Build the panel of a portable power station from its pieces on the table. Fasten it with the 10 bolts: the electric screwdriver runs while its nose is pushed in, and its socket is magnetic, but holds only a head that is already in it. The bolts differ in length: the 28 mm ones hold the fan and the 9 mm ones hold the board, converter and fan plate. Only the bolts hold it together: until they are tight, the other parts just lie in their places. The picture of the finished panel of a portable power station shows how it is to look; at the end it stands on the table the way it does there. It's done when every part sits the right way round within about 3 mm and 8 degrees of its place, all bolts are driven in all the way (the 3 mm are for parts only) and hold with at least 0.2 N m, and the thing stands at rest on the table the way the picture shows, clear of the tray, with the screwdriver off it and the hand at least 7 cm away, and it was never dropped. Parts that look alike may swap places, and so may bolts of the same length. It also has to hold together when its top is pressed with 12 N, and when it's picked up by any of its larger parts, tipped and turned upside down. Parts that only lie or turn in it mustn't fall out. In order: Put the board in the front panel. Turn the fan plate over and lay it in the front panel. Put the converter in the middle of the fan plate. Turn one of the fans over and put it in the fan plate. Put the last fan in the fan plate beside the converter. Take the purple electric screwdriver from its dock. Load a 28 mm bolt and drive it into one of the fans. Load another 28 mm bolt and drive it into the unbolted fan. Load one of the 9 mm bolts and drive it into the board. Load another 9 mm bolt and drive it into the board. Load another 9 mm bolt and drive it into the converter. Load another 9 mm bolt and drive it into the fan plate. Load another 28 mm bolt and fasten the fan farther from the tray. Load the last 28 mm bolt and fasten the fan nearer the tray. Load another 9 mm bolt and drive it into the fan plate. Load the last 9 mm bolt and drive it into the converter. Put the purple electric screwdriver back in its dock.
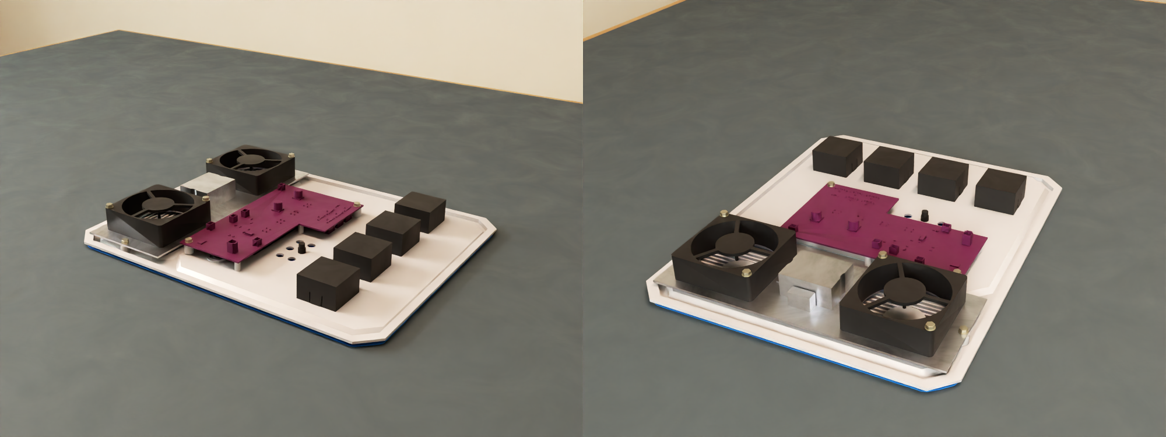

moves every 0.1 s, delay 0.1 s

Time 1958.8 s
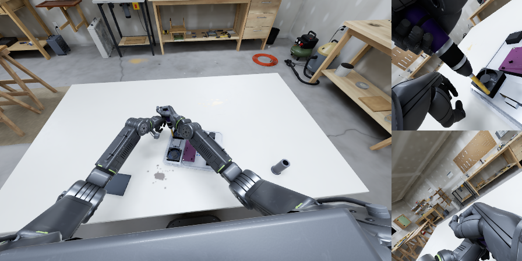C554 R459621358401511507507500600000t529555586i518535553m505531557r493525556l482524554e548620274 L460657361507598516460517410002t515472591i515449591m506464562r492466556l482467550e424614263 E494554

hold
hold
hold
hold
hold
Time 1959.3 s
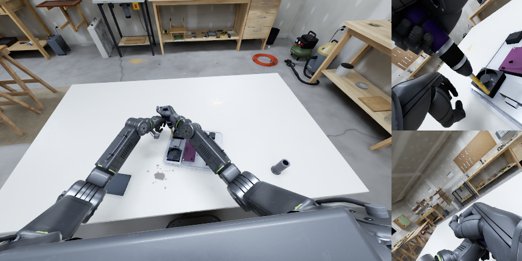C554 R459622358401511507507500600000t529555586i518535553m505531557r493525556l482524554e546621273 L460657361507598516460517410002t515472591i515449591m506464562r492466556l482467550e424614263 E494554

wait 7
Ri496507496
Rm500508489
hold
hold
Rl500511484
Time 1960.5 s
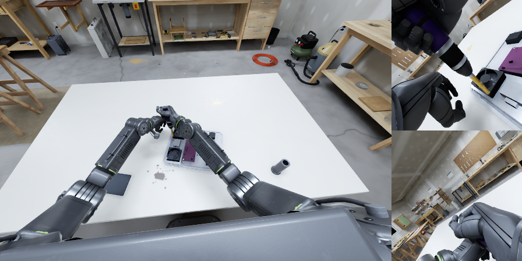C554 R459621358401511507507500600000t529555586i518535553m505531557r493525556l482524554e546621273 L460657361507598516460517410002t515472591i515449591m506464562r492466556l482467550e425614263 E494554

hold
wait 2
Rm500508488
hold
hold
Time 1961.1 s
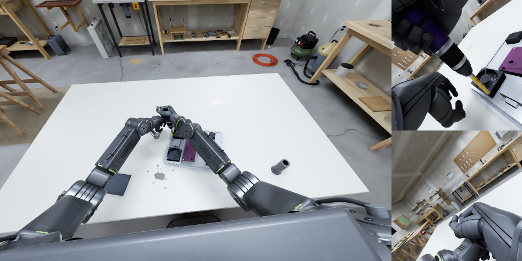C554 R459621358401511507507500600000t529555586i518535553m505531557r493525556l482524554e546621273 L460657361507598516460517410002t515472591i515449591m506464562r492466556l482467550e425614263 E494554

hold
Ri496507495
hold
hold
Rl499511485
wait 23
Rm500507487
hold
hold
hold
hold
hold
hold
hold
hold
hold
hold
hold
hold
hold
hold
hold
hold
hold
hold
hold
Rl499510485
hold
hold
hold
hold
hold
hold
hold
hold
hold
Rr499510487
hold
hold
Rl500511485
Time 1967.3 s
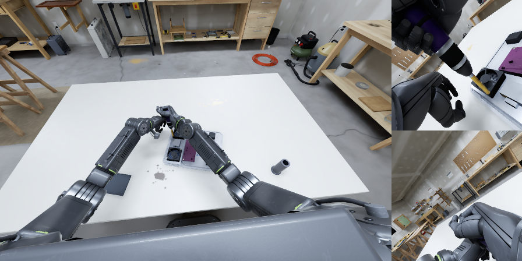C554 R459621358401511507507500600000t529555586i518535553m505531557r492525556l482524554e546621273 L460657361507598516460517410002t515472591i515449591m506464562r492466556l482467550e425614263 E494554

Rm500508488
hold
hold
hold
hold
hold
hold
hold
hold
hold
hold
hold
hold
hold
hold
hold
hold
hold
Rl499510486
hold
hold
hold
hold
hold
hold
hold
hold
hold
Rr500510488
hold
hold
hold
Rl499511485
hold
hold
hold
hold
hold
hold
hold
Rr499510488l500511485
hold
hold
hold
hold
hold
hold
hold
Rr499510487l499510485
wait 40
Rl500511484
hold
hold
hold
hold
hold
hold
hold
Rl499511485
hold
hold
hold
hold
hold
hold
hold
hold
hold
hold
hold
hold
hold
hold
hold
hold
hold
hold
Rr500510488
hold
hold
hold
hold
Rr499510488
hold
hold
hold
hold
hold
hold
hold
hold
hold
hold
hold
Rl499511486
hold
hold
hold
hold
hold
hold
hold
hold
Rl499510485
hold
hold
Rr499510487 L501499500
R501497498 L500489499
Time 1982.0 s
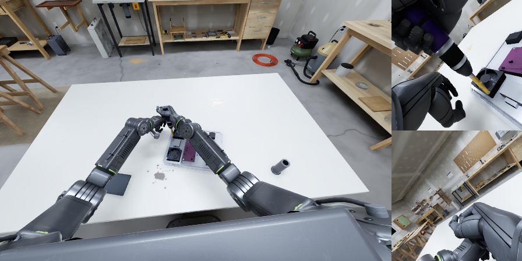C554 R459621358401511507507500600000t529555586i518535553m505531557r493525556l482524554e546621273 L460657361507598516460517410002t515472591i515449591m506464562r492466556l482467550e425614263 E494554

R501489498 L498476498
R501475498e500499501 L492462494501499500500
R502461498 L484451490
R510449496501501500500e504499503 L474448483502498499500
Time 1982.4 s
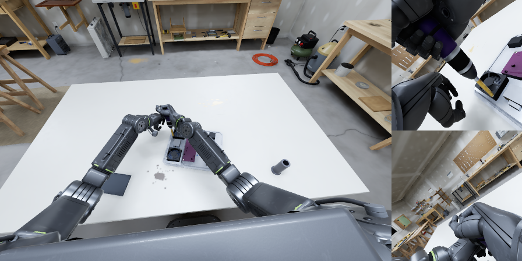C554 R459618357401511507507500600000t529555586i517535554m504531557r492525556l482524554e545621271 L459650360507598516460518410002t515472591i515449591m506464562r492466556l482467550e423613262 E494554

R520445493501503500500e511501501 L465448477503497499500
R537455489501507500500e524506494 L458451473503496499500
R552469485500510501500e536510485 L456453471503496499500
R563484482500511501500e544513477 L456454471503496498500
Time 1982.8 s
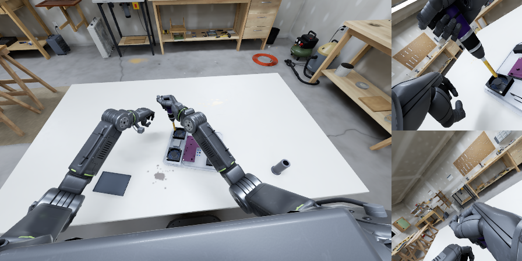C554 R465603356401511511511499599000t529555586i517535554m504531557r492525556l482524554e548621271 L448634354508598520463521409002t515472591i515449591m506464562r492466556l482467550e413610257 E494554

R568491480500512501500e547512472 L456456471503497498500
R569495480501512500500 L460460473503497499500
R569496480501512500500m501507487 L465464477502497499500
R569498480500512500500 L472472482
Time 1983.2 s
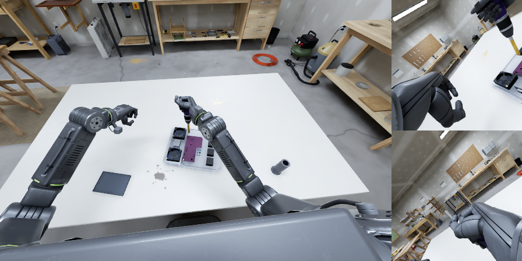C554 R485600351403510523523500597000t529555586i517535554m504531557r492525556l482524554e561626263 L435621346508597523467525409002t515472591i515449591m506464562r492466556l482467550e401605248 E494554

R570498480500512500500l500511485 L479479486501498499500
R570498479500512500500 L487486491
R569497479501512500500
R569497479501512500500
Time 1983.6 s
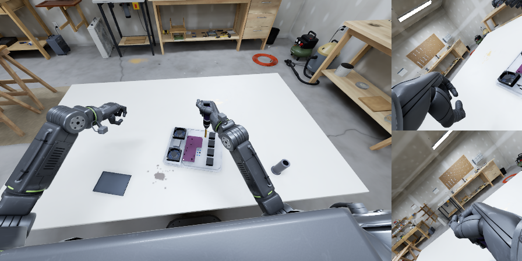C554 R507600346407510536536500593000t529555586i517535554m505531557r492525556l482524554e571628250 L429615342509597525469526409002t515472591i515449591m506464562r492466556l482467550e396601243 E494554

R569498480501512500500
R570498480500512500500i496507494
R569498480500513500500
R569498479500513500500
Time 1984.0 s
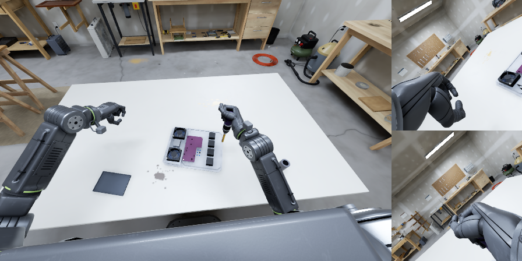C554 R528599340412510547547499588000t529555586i517535553m505531557r492525556l482524554e581626237 L428614342509596525469526408002t515472591i515449591m506464562r492466556l482467550e395600242 E494554

R568498479500513500500
R568497479500512500500 L500499499
R568497479501512500500
R568497480501512500500
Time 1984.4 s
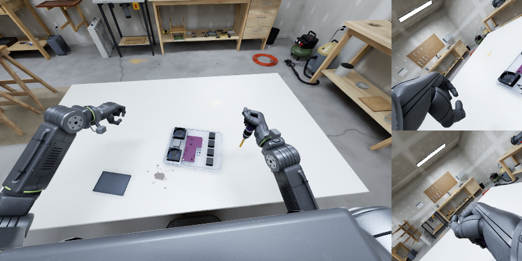C554 R549598335419510558558500581000t529555586i517535553m505530557r492525556l482524554e589622224 L428614342509596525469526408002t515472591i515449591m506464562r492466556l482467550e395600242 E494554

R568498480501513500500
R568498480500513500500
R568498480500513500500r500510488e518474465
R568498480500512500500m500508488
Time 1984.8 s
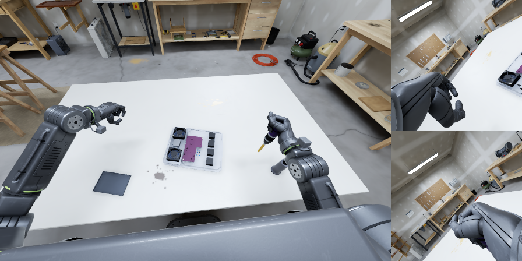C554 R569598329427509568568499573000t529555586i517535553m505530557r492525556l482524554e595615213 L428614342509596525469526408002t515472591i515449591m506464562r492466556l482467550e395600242 E494554

R567497480500512500500
R561497482500511500500
R553498484500510500500
R543498487500508500500i497507495
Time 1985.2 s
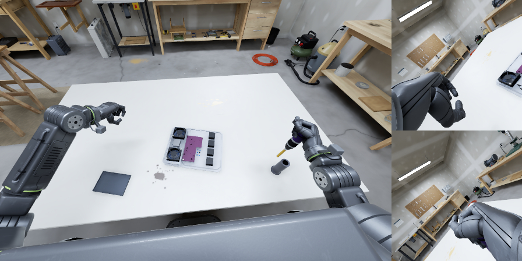C554 R589597324435509576576500565000t529555586i517535553m505531557r493525556l482524554e601606203 L428614342509596525469526408002t515472591i515449591m506464562r492466556l482467550e395600243 E494554

R533498490500507500500
R522499493
R512499495
R505499497
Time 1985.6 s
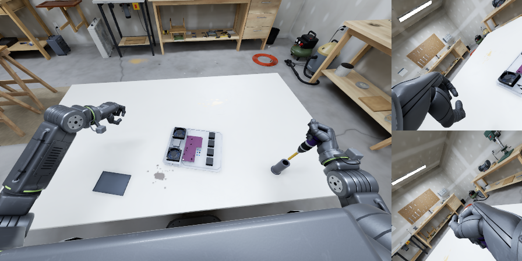C554 R599597322440509580580500560000t529555586i517535553m505531557r493525556l482524554e603602199 L428614342509597525469526408002t515472591i515449591m506464562r492466556l482467550e395600243 E494554

hold
hold
Rr499510488
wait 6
Rl499510484
hold
Rm499508489
hold
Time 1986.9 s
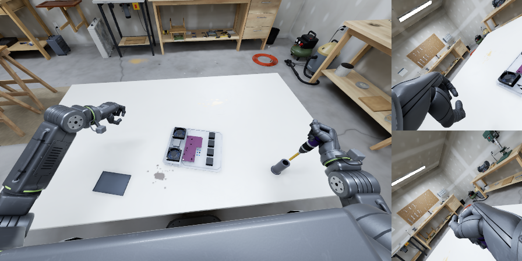C554 R600597322441509580581500559000t529555586i517535553m505531557r493525556l482524554e603601199 L428614342509597525469526408002t515472591i515449591m506464562r492466556l482467550e395600243 E494554

Rl500511485
hold
hold
hold
hold
hold
hold
Rr499510487
Ri498506494
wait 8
Rm500508488r500510487
hold
hold
hold
Rl500511485
hold
hold
hold
hold
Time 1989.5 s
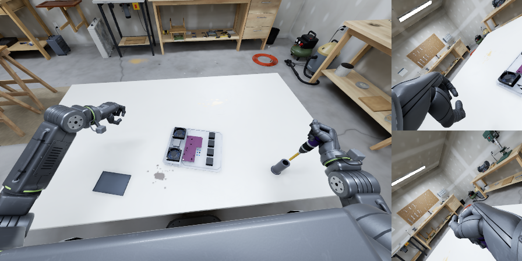C554 R600597322441509580581500559000t529555586i517535554m505531557r493525556l482524554e603601199 L428614342509597525469526408002t515472591i515449591m506464562r492466556l482467550e395600243 E494554

hold
Rm499508488
Rr499510487
hold
hold
hold
hold
hold
hold
hold
Rl499511486
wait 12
Rl499510485
Ri499506494
hold
hold
hold
hold
hold
hold
Rl500511485
hold
hold
Rr499510488
hold
hold
hold
hold
hold
hold
hold
hold
hold
hold
hold
Rm498508489
hold
hold
hold
hold
Ri499506495
Rm499508488l499510485
hold
hold
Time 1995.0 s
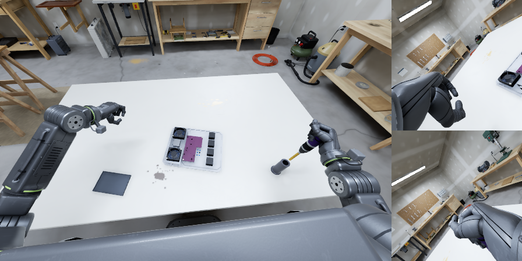C554 R600597322441509580581500559000t529555586i517535553m504531557r492525556l482524554e603601199 L428614342509597525469526408002t515472591i515449591m506464562r492466556l482467550e395600243 E494554

hold
hold
Rm500508488
hold
hold
hold
Rl500510484
hold
hold
hold
hold
Rr499510487l500511485
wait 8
Rm500508488
hold
hold
hold
hold
hold
hold
Rl499511486
Ri498506495
hold
hold
Rr500510488
Rm501508488
hold
hold
hold
hold
hold
hold
Rr499510488
hold
hold
hold
hold
hold
Rm500508488l499510485
hold
Rr498510487
hold
hold
